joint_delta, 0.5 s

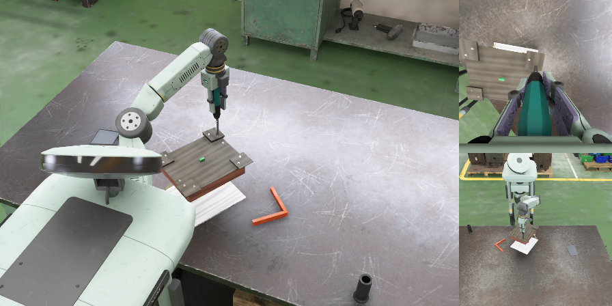R joints -37 116 81 59 70 111 -96, 810 42 332, -1 -1 -100, 93 -37 -1, 27. Torso joints 616. Base. Camera -470 -560 1448, 67 29 -69, 39 -92 -1

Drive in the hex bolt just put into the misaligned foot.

R499496502505500497498474
